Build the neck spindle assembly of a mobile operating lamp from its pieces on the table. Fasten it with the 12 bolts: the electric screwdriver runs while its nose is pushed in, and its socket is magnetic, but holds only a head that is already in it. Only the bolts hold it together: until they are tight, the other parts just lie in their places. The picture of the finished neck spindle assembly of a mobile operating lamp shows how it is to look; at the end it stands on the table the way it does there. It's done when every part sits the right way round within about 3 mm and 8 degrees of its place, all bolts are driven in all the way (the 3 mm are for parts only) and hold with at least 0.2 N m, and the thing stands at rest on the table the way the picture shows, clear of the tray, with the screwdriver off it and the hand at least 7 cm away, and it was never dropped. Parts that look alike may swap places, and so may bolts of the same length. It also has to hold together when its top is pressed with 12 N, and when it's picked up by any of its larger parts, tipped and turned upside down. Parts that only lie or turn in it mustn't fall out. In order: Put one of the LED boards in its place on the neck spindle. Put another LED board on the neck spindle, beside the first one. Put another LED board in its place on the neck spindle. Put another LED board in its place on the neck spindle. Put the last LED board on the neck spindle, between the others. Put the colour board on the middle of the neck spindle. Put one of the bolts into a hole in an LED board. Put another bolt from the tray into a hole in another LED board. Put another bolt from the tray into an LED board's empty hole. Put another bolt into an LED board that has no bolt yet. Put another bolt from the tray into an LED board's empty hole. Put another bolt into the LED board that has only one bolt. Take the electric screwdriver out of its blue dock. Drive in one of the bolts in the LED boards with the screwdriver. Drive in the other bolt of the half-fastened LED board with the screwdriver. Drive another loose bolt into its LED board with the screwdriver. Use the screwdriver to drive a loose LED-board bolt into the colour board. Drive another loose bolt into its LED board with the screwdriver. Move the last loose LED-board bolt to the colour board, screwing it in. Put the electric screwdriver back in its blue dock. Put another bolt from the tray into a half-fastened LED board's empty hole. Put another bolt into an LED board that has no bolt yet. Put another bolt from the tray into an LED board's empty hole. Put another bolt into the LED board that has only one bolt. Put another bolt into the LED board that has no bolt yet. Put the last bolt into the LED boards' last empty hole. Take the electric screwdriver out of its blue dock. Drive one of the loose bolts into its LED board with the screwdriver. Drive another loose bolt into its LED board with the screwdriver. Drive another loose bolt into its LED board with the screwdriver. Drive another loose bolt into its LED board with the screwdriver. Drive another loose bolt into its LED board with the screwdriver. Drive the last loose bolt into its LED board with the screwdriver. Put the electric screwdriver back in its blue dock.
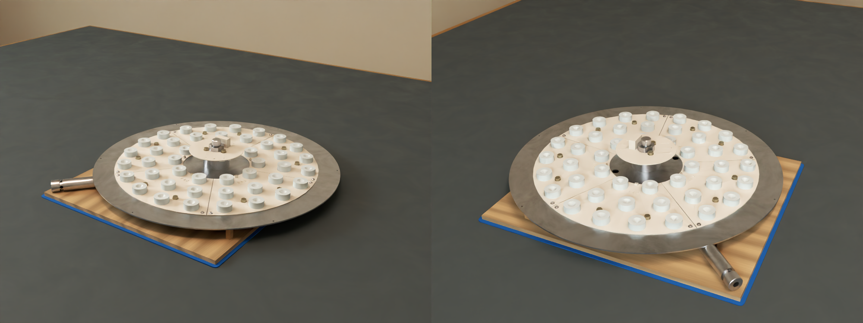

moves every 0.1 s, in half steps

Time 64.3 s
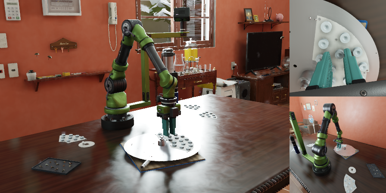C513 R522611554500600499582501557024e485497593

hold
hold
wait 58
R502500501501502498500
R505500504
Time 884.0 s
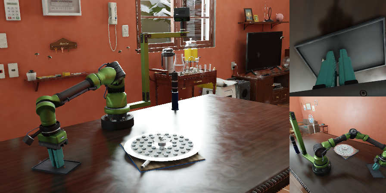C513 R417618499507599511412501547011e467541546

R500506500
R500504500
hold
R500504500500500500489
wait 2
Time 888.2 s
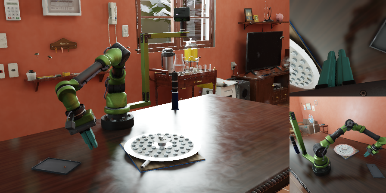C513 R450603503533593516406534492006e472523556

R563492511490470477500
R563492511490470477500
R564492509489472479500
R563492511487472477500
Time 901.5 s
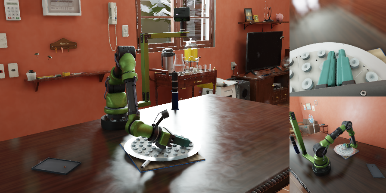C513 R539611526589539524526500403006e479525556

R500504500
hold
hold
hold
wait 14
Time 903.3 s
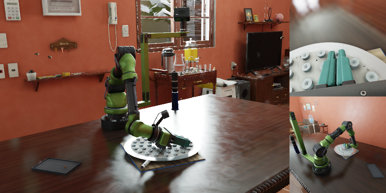C513 R539611526589539524526500403006e479525556

R502502501
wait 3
R499502502
R497502500
R501500498
hold
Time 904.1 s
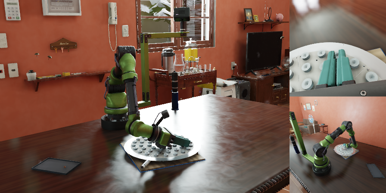C513 R539611526589539524526501404006e479525556

R503500502
R502500504
R498500503
R496502502
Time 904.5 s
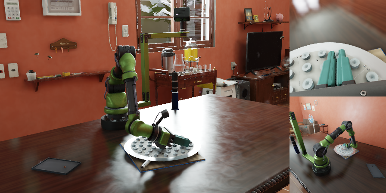C513 R538610527589539524526500403006e479524556

R498502496500500500500
R501502496
R503504500
R503504502
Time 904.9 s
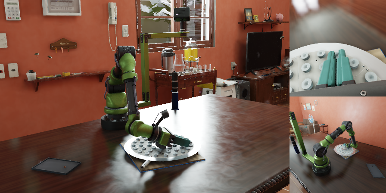C513 R539610526589539524526500403006e479525556

hold
R499504502
hold
hold
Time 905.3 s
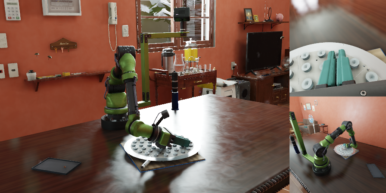C513 R539611526589539524526500403006e479525556

hold
hold
hold
hold
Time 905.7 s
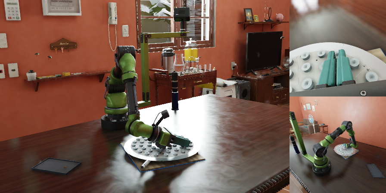C513 R539611526589539524526500403006e479525556

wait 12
R500500500
hold
R502502501
R503502500
hold
R500502503
R498502503
R496502499
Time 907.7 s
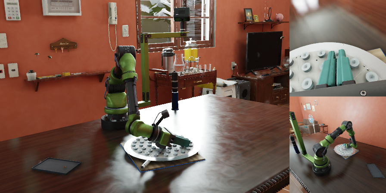C513 R539611526589539524526500403006e479524556

hold
R500504497
R502502501
R502502504
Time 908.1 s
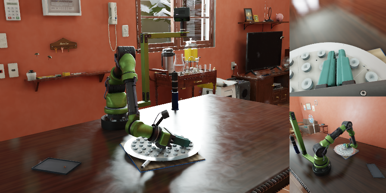C513 R539611526589539524526500403006e479525556

R498500506
R495502503
hold
hold
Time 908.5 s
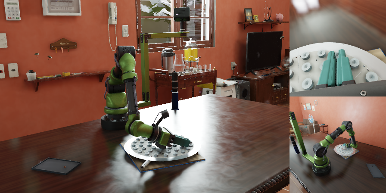C513 R539611526589539524526500403006e479525556

R498504503
hold
hold
hold
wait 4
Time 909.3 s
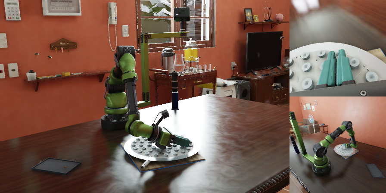C513 R539611526589539524526500403006e479525556

hold
hold
hold
hold
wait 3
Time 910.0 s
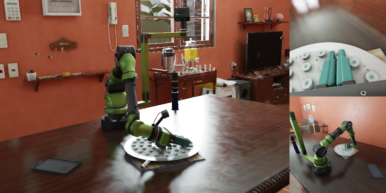C513 R539611526589539524526500403006e479525556

hold
hold
hold
R499502502
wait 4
R496502502
R497502500
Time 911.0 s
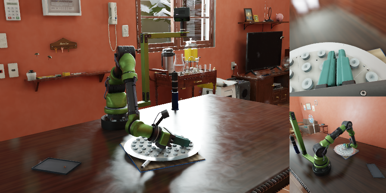C513 R539611526589539524526500403006e479525556

R500502497
R502502501
R502502504
R499502504
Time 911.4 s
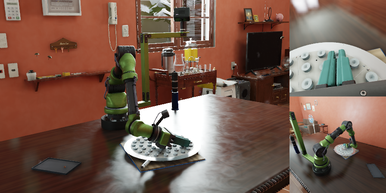C513 R539611526589539524526500403006e479524556

R498502503
R497502500
R498502496
R501502498
R503502500
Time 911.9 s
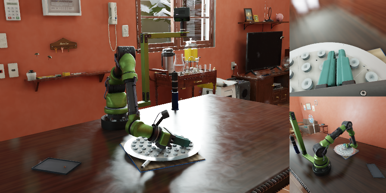C513 R539611526589539524526500403006e479525556

R502502501
R499502502
hold
hold
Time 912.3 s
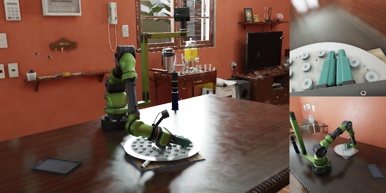C513 R539611526589539524526500403006e479525556

hold
hold
hold
hold
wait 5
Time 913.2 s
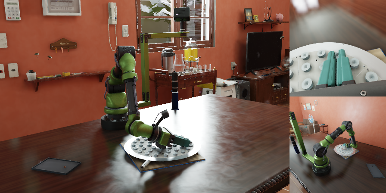C513 R539611526589539524526500403006e479525556

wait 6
R499500502
hold
hold
R500502500
R503502500
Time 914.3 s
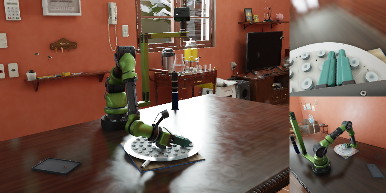C513 R539611526589539524526500403006e479525556

hold
R502502504
R499502504
R498502503
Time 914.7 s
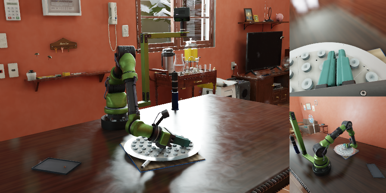C513 R539611526589539524526500403006e479524556

R497502500
R498504499
R503504500
R502504501
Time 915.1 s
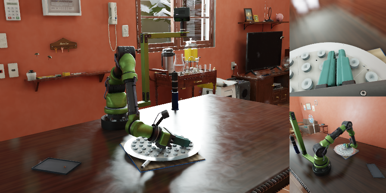C513 R539611526589539524526500403006e479525556

R502504504
R498504503
R496504502
R497504500
R500502500
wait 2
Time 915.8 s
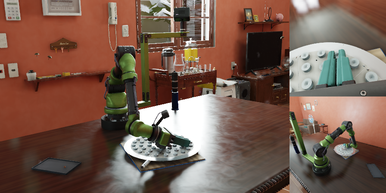C513 R539611526589539524526500403006e479525556

hold
hold
hold
hold
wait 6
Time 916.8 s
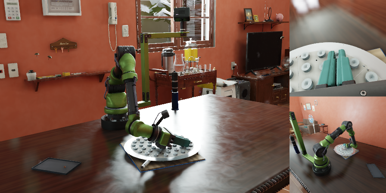C513 R539611526589539524526500403006e479525556

hold
hold
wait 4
R500502500500500500515
R500502500500500500506
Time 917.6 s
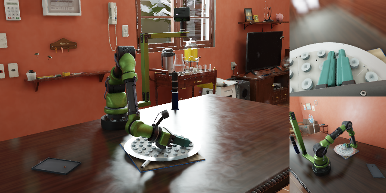C513 R539611526589539524526500403006e479525556

hold
hold
hold
R500502500
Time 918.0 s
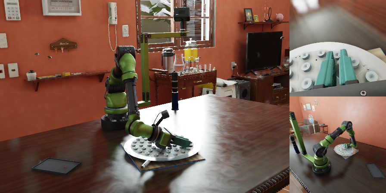C513 R539611526589539524526500403012e479525556

R500500500
R500496500
R497492500
R496490499
R496490499500500500512
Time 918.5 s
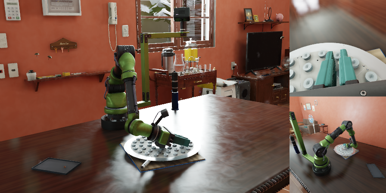C513 R538609526589539524526500403012e479524557

R496490499
R496490499
R497490498
R498490499
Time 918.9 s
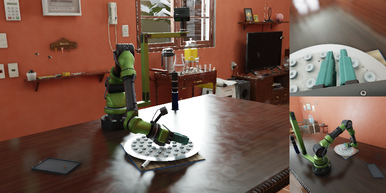C513 R537607526589539524526500403012e478522557

R500490500
R499494502
hold
R500498500
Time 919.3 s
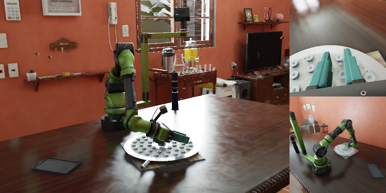C513 R537606526589539524526500403024e478521558

hold
hold
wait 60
R494490498500502503500
R485476493503502505500
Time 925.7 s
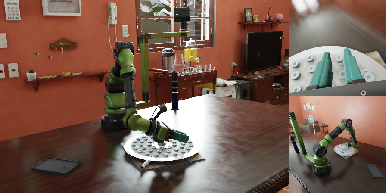C513 R536604526589540523525501403024e478520559

R466470486509504515500
R445472477513508523500
R431478471515510530500
R425484469516510531500
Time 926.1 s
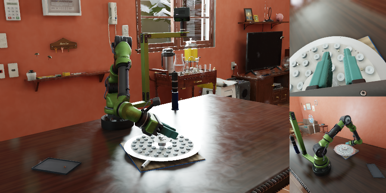C513 R524599520582553523518514403024e476515563

R422488469516512531500
R418492469515514532500
R417496470515516532500
R418500471514516534500
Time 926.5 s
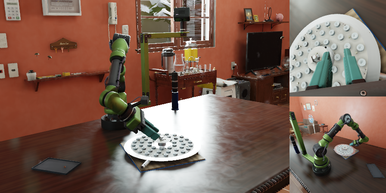C513 R505597514569569522501529404024e474513564

R420502473512516533500
R419504474511518531500
R415506476511520531500
R415506476511520531500
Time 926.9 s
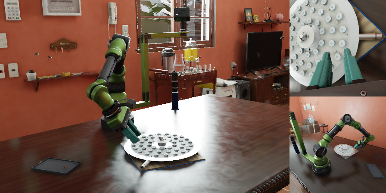C513 R487598508554582519480535408024e473514563

R415508476508520532500
R415508476508520532500
R415508476506522531500
R412508476504524531500
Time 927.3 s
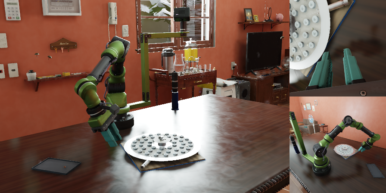C513 R468600503536592517458533416024e472517561

R412512479502522532500
R414514480502522532500
R415516482502524530500
R412518482499524530500
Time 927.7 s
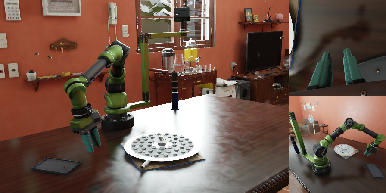C513 R451602499519597515439523424024e472521557

R412522482499524530500
R415526482497524530500
R421532484496522528500
R431534484497518523500
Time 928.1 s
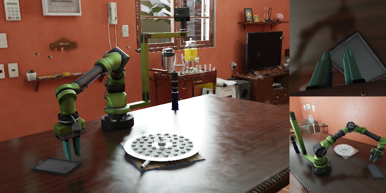C513 R431609495498599511422506438024e471528552

R450536489498514516500
R474534495497508510500
R491522498
hold
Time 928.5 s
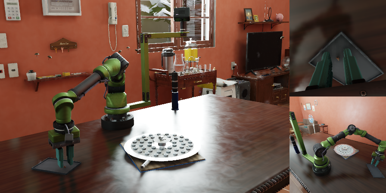C513 R425615494492599510418500442024e470533550

R500500500
R500500500
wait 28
R500500500500500500486
R500502500
R500504500
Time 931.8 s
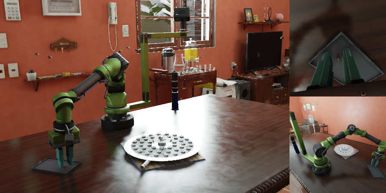C513 R425615494492599510419500442015e470533550

R499508502
R500508503
R502508501
R501508498
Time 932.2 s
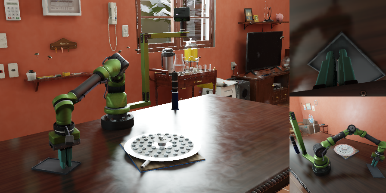C513 R425616494492599510419500442010e471534549

R500508500
R500506500
R500506500
hold
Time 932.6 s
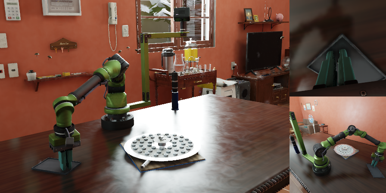C513 R426618494492599510419500442010e470535549

R499504502
R502504501500498500490
R502502501
R502502501501500498500
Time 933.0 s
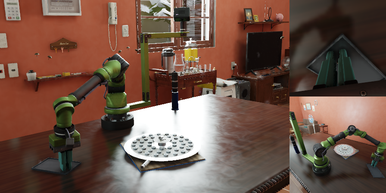C513 R425618494492599510419499441010e471535549

hold
hold
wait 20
R500492500
R503476500497500500500
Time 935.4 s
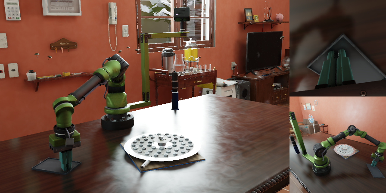C513 R426618494493599511419500441006e470534549

R518460499490498500500e524468519
R543454503481496498500
R565454508472494496500
R579462513467492494500
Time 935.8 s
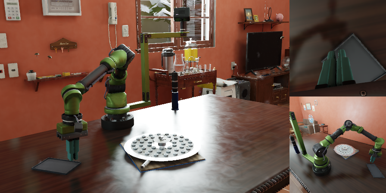C513 R434609495494600496421493439006e478523557

R588470518465490493500
R598476521465490490500
R602480522466490488500
R600482525466490488500
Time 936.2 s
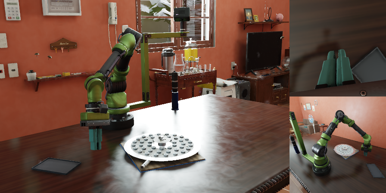C513 R455603499502595469424482437006e485507575

R599484529468490485500
R602486532472488483500
R596486533475488483500
R585490531480490484500
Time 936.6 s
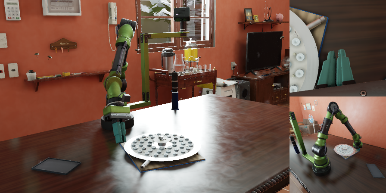C513 R477600506516585450427476436006e479496590

R578492531484490485500
R587494535484488482500e505492527
R597494538485488478500
R600496541484486475500
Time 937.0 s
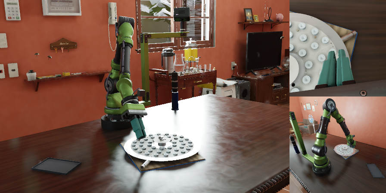C513 R496598514531576442430478433006e478494596

R601496544485484473500
R600500548487484472500
R598506554489482469500
R593510553492480468500
